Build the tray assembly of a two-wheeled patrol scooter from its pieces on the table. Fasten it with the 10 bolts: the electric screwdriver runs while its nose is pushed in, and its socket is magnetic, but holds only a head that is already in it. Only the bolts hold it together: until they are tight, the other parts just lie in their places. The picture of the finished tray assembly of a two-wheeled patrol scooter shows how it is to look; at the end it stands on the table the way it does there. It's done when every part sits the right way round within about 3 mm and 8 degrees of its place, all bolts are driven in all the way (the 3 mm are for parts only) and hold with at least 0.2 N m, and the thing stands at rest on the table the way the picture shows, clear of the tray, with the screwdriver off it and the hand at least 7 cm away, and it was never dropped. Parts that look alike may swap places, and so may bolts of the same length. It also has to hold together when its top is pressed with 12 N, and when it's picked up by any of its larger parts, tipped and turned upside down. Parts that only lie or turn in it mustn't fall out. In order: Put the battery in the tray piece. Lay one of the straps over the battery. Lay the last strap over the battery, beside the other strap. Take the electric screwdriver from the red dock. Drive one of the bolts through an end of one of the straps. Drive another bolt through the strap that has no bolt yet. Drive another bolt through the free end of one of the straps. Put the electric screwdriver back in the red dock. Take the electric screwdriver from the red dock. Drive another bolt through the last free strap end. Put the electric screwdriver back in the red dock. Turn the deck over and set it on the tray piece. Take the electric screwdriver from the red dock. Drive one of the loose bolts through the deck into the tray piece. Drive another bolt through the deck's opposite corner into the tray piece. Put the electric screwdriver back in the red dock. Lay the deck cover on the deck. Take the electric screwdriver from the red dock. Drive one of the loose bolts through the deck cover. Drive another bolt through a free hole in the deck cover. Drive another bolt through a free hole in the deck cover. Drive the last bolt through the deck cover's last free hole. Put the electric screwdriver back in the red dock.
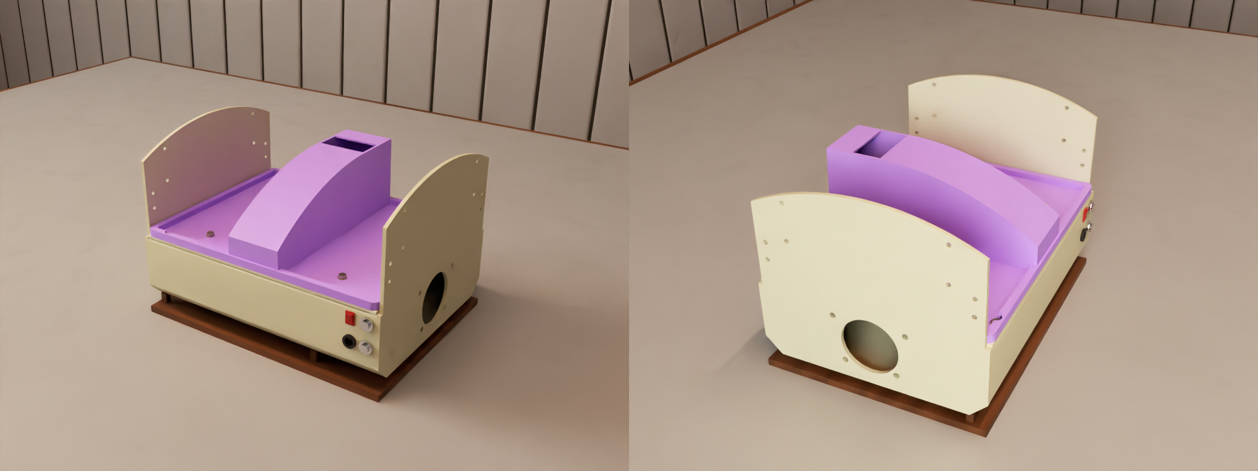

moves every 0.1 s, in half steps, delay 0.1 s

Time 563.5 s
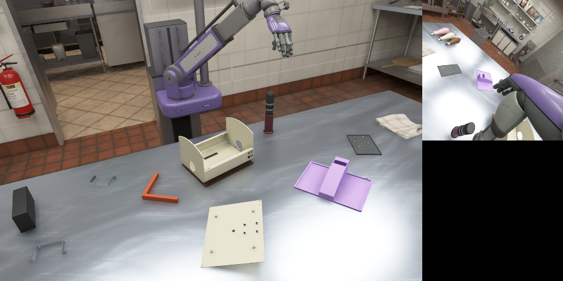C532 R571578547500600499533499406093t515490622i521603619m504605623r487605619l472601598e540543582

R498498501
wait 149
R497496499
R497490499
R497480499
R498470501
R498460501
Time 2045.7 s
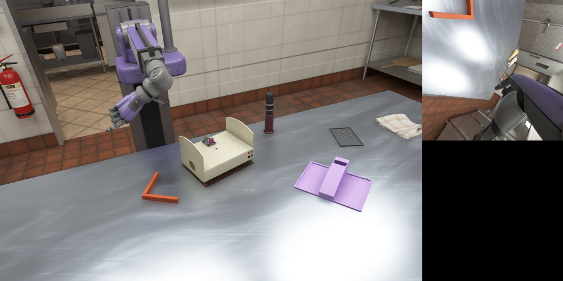C532 R415615491419545538471525408065t514490622i515603619m506536587r491531578l482533570e453579521

B503568500
B503570500
B503572500
B503572500
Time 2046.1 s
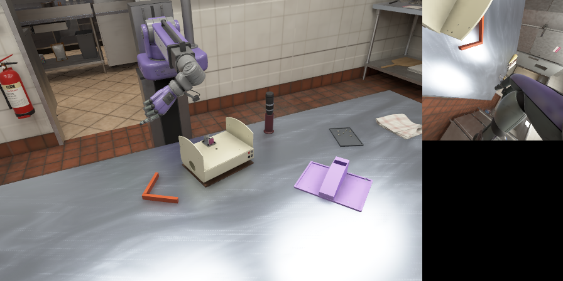C532 R445615501419545538471525408065t514490622i515603619m506536587r491531578l482533570e482579530

B503573500
B503574500
B503576500
B503574500
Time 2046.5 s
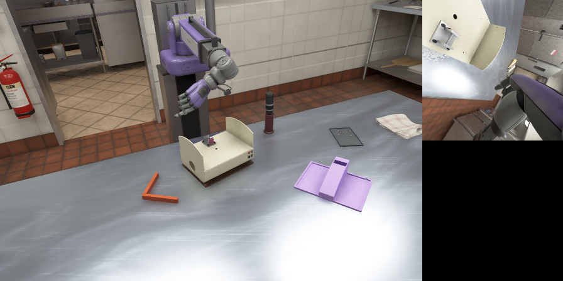C532 R476615511419545538471525408065t514490622i515603619m506536587r491531578l482533570e514579540

B503573500
B504573500
B504573500
B503572501
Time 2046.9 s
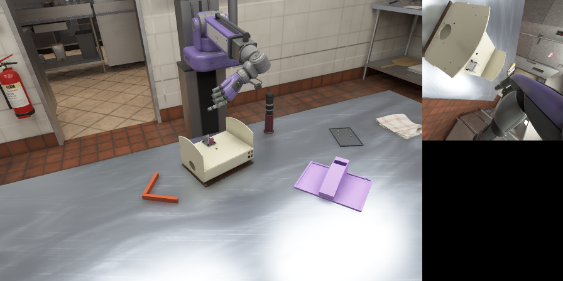C532 R503615519419545538471525408065t514490622i515603619m506536587r491531578l482533570e537579547

B503571501
B503569500
B503568500
B503566500
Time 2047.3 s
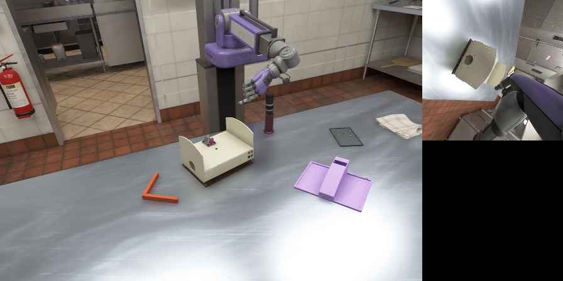C532 R533615528419545538471525408065t514490622i515603619m506536587r491531578l482533570e567579557

B503564500
B502561500
B502559500
B503555500
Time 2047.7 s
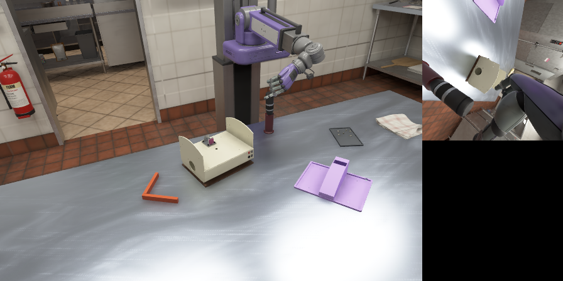C532 R563615538419545538471525408065t514490622i515603619m506536587r491531578l482533570e600579567

B503553500
B502549500
B502547500
B502543500
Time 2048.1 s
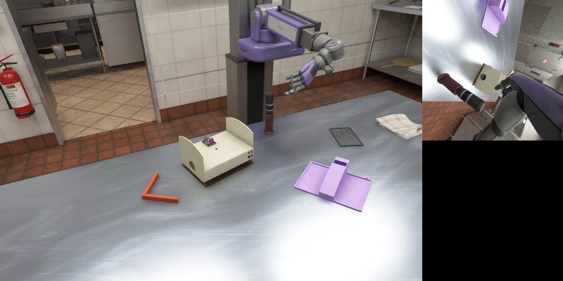C532 R584615545419545538471525408065t514490622i515603619m506536587r491531578l482533570e621579574

B502538500
B501534500
B501530500
B501527500
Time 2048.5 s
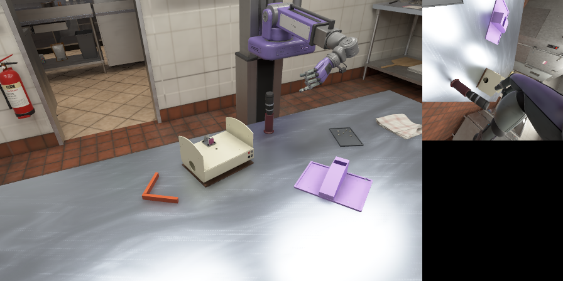C532 R599615549419545538471525408065t514490622i515603619m506536587r491531578l482533570e636579579

B501522500
B501518500
B501513500
B500509500
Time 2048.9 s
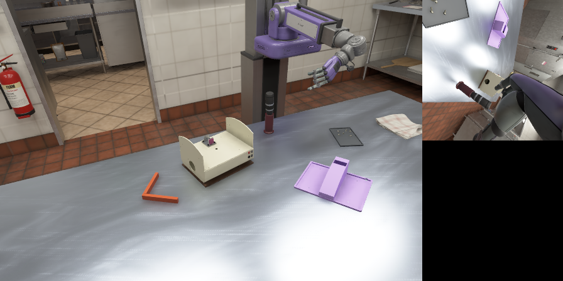C532 R607615552419545538471525408065t514490622i515603619m506536587r491531578l482533570e644579581

B500504500
hold
hold
hold
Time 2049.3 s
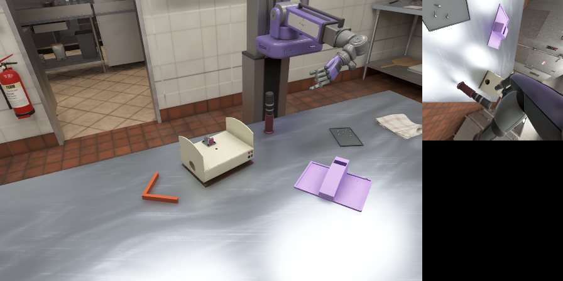C532 R607615552419545538471525408065t514490622i515603619m506536587r491531578l482533570e645579581

hold
hold
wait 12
R491500499501502502500
R480500496501504504500
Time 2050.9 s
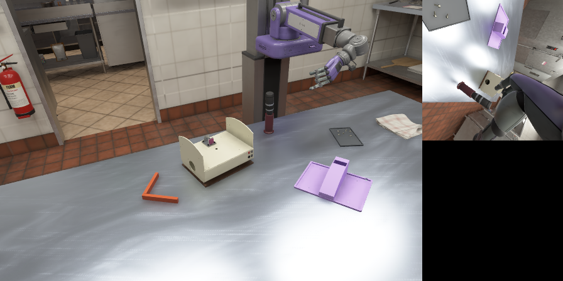C532 R607615552419544538470525408065t514490622i515603619m506536587r491531578l482533570e645579581

R461500492503506508500
R439500487505510513500
R418502483506512519500
R404504480505514521500
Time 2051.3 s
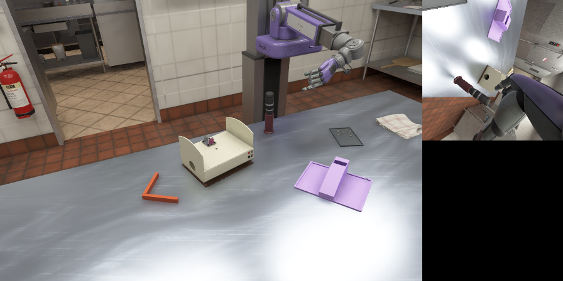C532 R596615550418536545462525411065t514490622i515603619m506536587r491531578l482533570e638583575

R397506476506516523500
R394506475506518525500
R399508475508516525500
R413510479507514521500
